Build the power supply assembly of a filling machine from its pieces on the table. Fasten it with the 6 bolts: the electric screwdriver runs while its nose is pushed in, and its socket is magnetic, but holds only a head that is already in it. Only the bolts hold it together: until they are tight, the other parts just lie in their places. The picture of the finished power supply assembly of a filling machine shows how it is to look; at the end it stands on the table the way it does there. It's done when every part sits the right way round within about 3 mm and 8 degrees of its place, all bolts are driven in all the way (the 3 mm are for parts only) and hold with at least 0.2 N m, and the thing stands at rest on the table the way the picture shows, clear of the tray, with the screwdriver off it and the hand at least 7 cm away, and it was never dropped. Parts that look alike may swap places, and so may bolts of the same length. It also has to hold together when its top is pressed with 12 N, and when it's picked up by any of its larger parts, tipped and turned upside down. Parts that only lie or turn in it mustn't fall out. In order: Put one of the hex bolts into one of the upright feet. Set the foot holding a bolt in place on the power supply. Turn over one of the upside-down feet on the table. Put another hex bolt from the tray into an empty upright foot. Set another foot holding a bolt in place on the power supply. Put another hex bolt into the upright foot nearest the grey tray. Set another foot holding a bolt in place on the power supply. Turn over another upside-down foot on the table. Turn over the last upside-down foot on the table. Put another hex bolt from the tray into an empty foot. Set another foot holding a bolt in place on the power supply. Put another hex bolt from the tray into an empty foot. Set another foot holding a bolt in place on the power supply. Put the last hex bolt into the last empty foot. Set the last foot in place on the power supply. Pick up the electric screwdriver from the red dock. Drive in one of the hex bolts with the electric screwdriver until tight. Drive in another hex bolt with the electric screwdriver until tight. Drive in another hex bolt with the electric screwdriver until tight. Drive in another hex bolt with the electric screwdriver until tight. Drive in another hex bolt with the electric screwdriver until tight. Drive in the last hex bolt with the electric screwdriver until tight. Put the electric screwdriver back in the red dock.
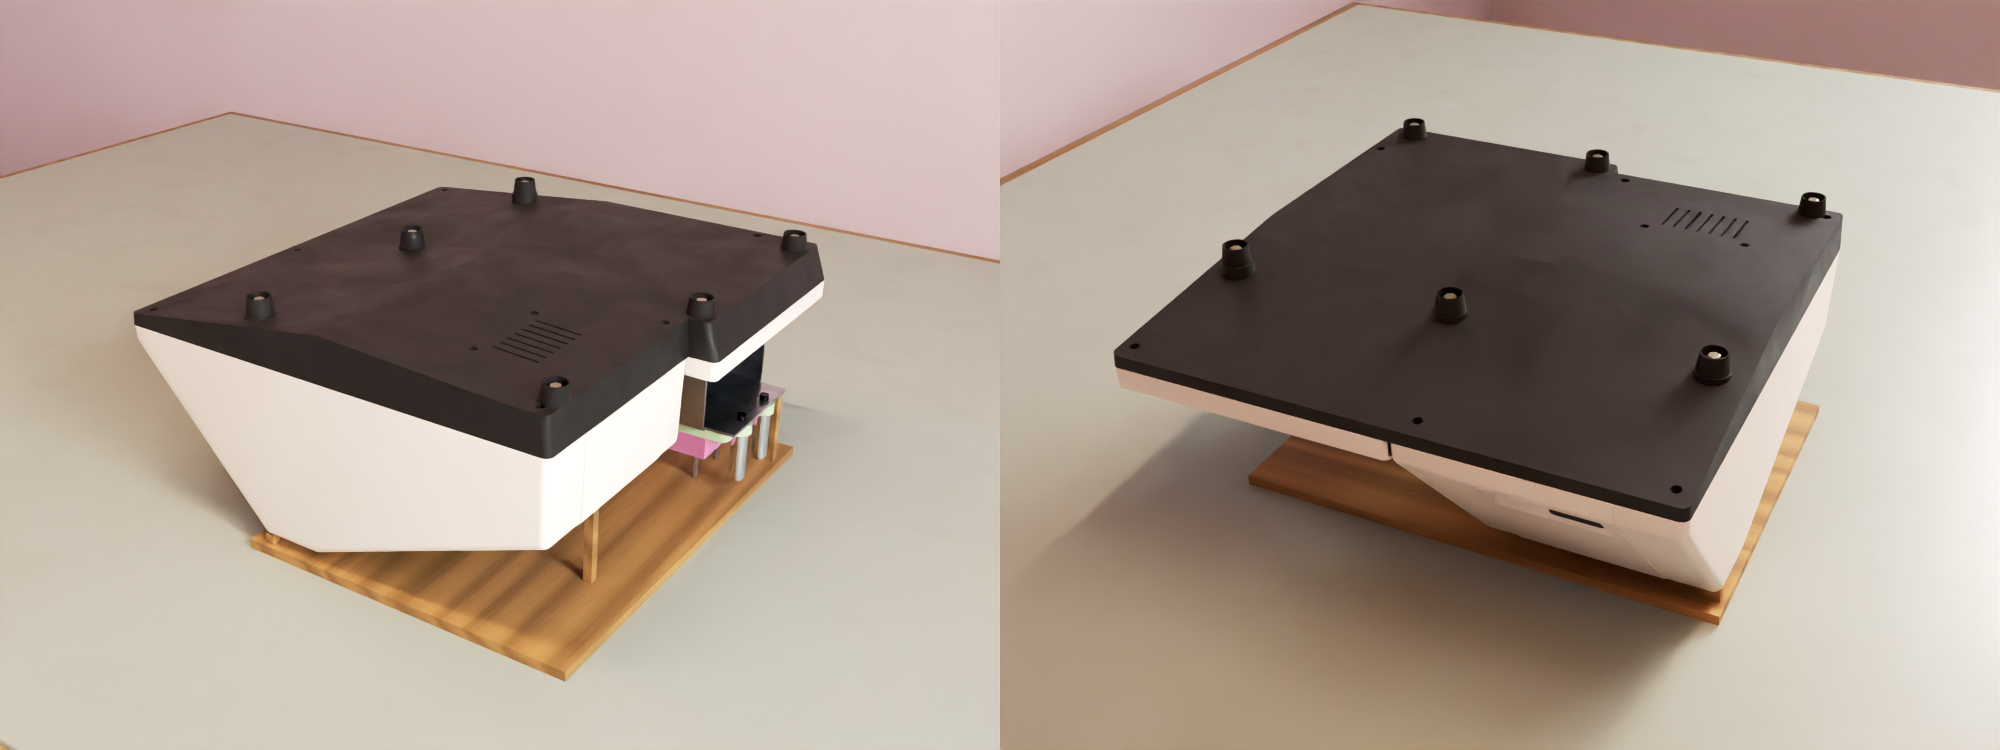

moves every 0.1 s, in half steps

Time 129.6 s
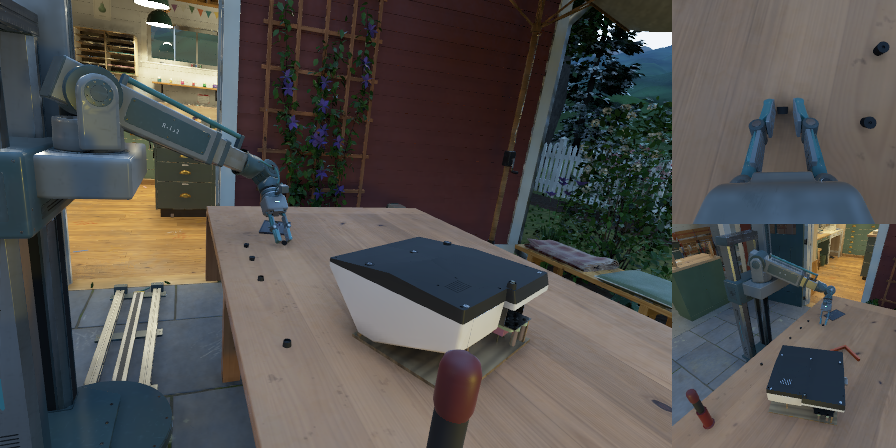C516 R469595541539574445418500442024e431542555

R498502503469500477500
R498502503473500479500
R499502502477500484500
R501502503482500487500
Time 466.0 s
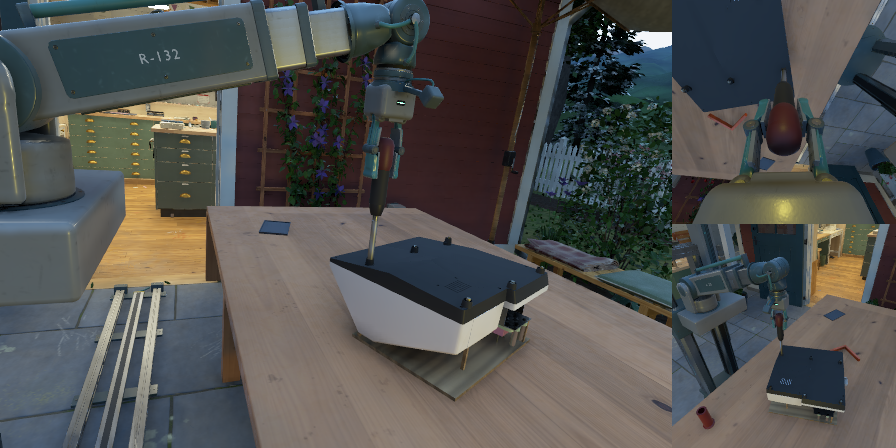C516 R523521419500600499418500442034e501471411

hold
hold
hold
hold
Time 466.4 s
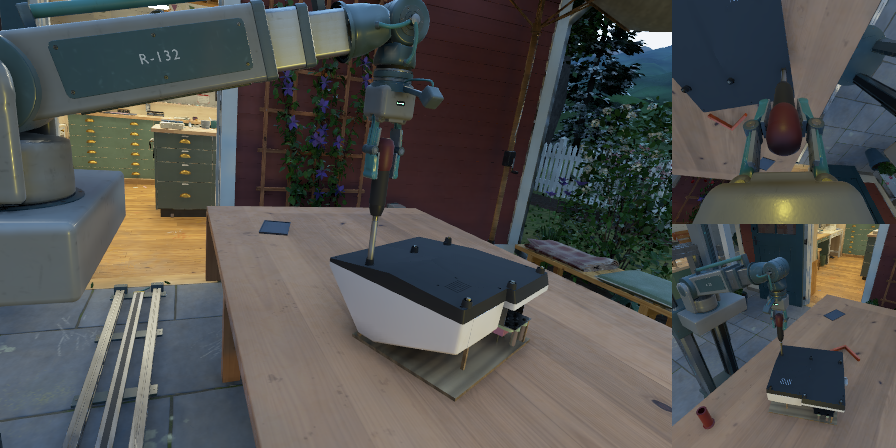C516 R523521419500600499418500442034e501471411

R500508500
hold
hold
hold
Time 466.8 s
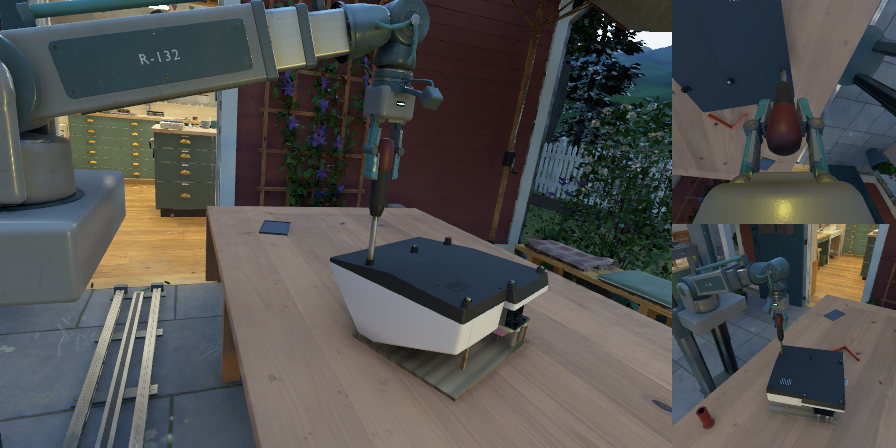C516 R523521419500600499418500442034e501471411

hold
R500508500
hold
hold
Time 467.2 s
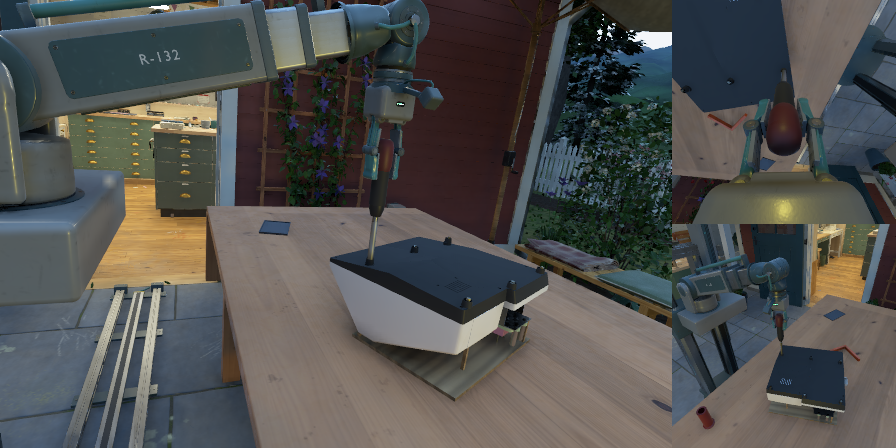C516 R523521419500600499418500442034e501471411

hold
hold
R500508500
hold
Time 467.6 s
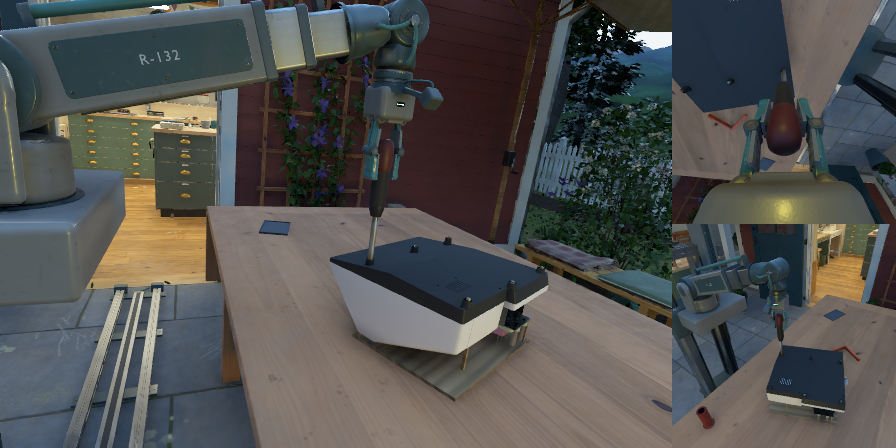C516 R523522419500600499418500442034e501471411

hold
hold
hold
R500508500
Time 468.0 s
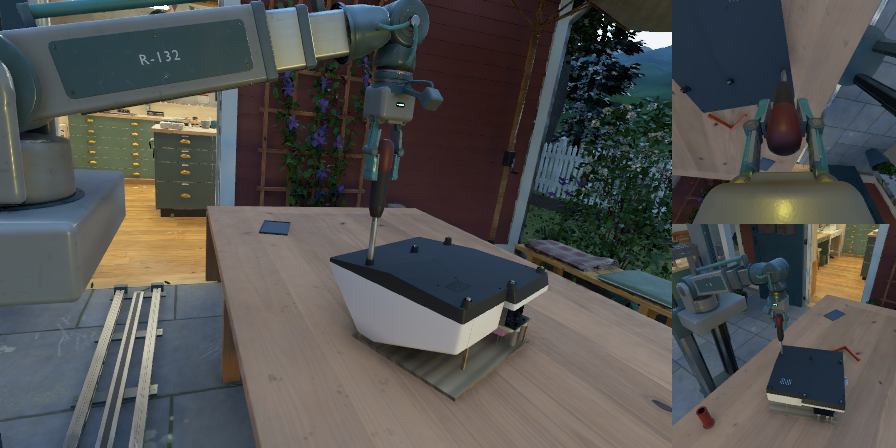C516 R523522419500600499418500442034e501471411

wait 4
R500508500
hold
hold
hold
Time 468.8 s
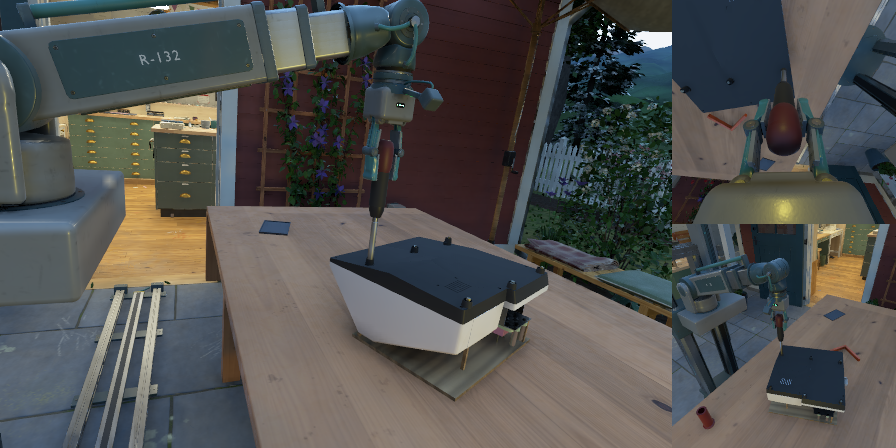C516 R523522419500600499418500442034e501472411

hold
hold
hold
hold
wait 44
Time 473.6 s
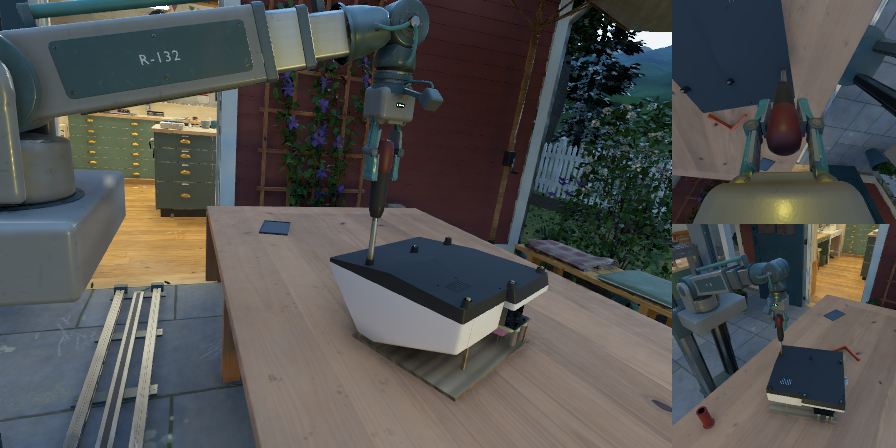C516 R523522419500600499418500442034e501472411

hold
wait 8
R500500500
R502490501
R505478507
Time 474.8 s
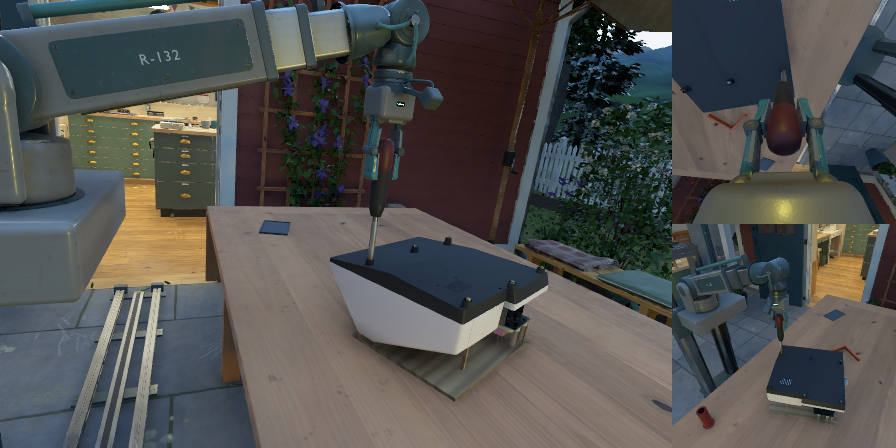C516 R523521419500600499418500442034e501471411

R512468516
R527462532501500498500
R545462550
R560466563
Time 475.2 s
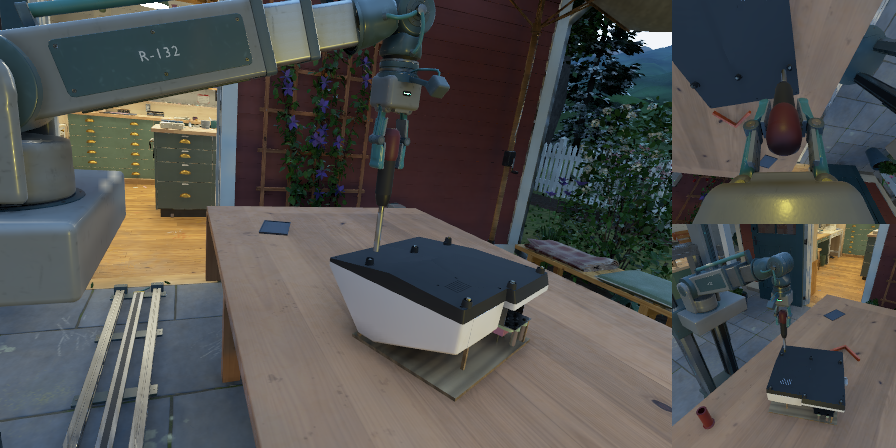C516 R526516423501600499419500442034e504467414

R571468574
R570472575
R565478571
R558486564
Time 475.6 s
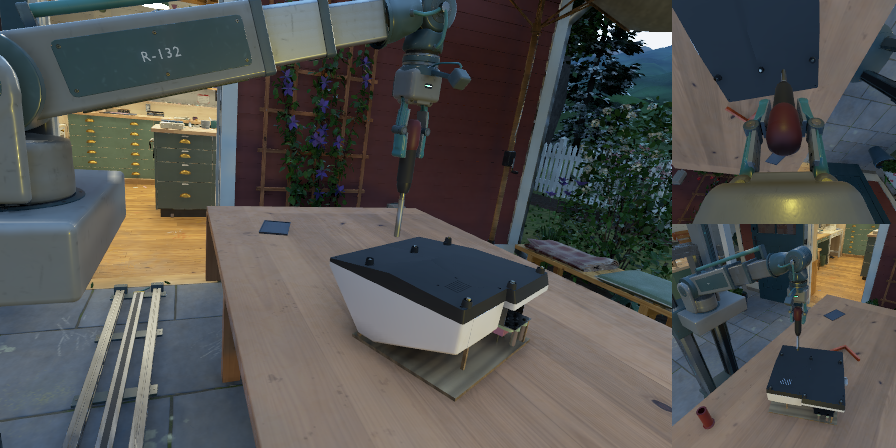C516 R537512435501600499418500442034e516462425

R551492555
R540496547
R533498538502500501500
R523500528
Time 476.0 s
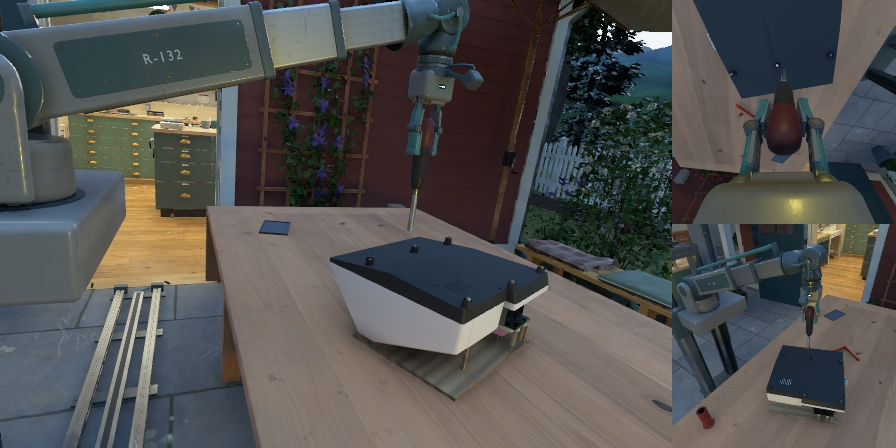C516 R544511443500600499419500442034e523461432

R515500518
hold
hold
hold
